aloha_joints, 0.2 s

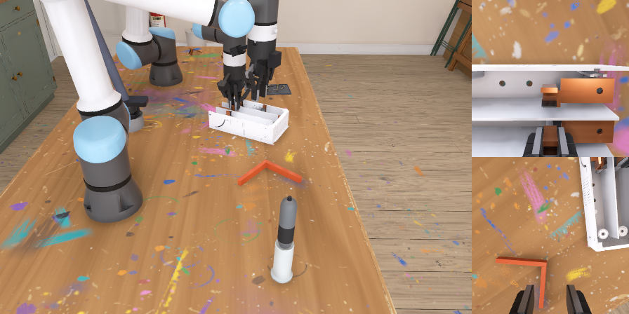R joints 12 -6 113 107 90 -133, 449 -200 991, -1 -1 -100, 58 82 -1, 32. L joints 36 13 118 131 90 99, 376 23 840, 0 0 -100, -89 45 0, 12. Camera 396 -1185 1437, -1 83 -56, 100 1 0
[0.631, 0.223, 2.061, 2.278, 1.572, 1.730, 0.14, 0.210, -0.113, 1.979, 1.864, 1.571, -2.316, 0.37]

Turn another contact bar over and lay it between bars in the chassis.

[0.633, 0.227, 2.060, 2.280, 1.572, 1.731, 0.00, 0.210, -0.113, 1.979, 1.864, 1.571, -2.315, 0.37]
